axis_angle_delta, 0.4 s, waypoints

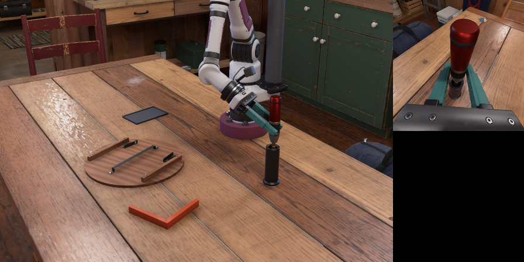R 142 346 931, -42 73 -54, 87 50 0, 30. Camera 964 1347 1509, -45 -79 -41, -86 50 -2

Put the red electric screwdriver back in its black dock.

position: 0.1 -0.1 -2.0; rotation: -0.55 -0.75 -0.37 0.2; gripper: 0.0
